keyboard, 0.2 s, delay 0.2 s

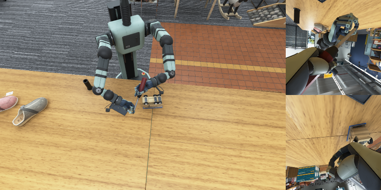R -70 827 326, 67 1 -74, 49 75 45, 0, tips 15 35 90, 16 44 92, 6 36 58, -9 35 51. L -29 706 401, -33 -40 -85, 91 -37 -18, 0, tips 15 -53 99, 18 -66 106, 4 -35 102, -10 -49 102. Base. Camera 983, -1 87 49, 100 1 0

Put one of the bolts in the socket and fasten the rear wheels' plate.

R> a11 f11 w5 i2 j5 L> d13 r3 w7 i4 l1
